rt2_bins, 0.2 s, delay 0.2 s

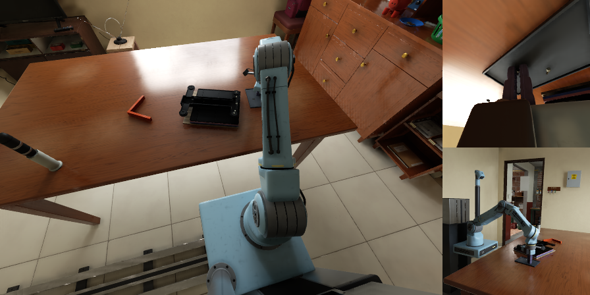R 674 -207 16, 0 0 -100, -83 56 0, 6. Base. Camera 7 168 613, 52 -13 -84, -24 -97 0

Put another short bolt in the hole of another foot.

0 128 128 128 128 128 128 216 128 128 128
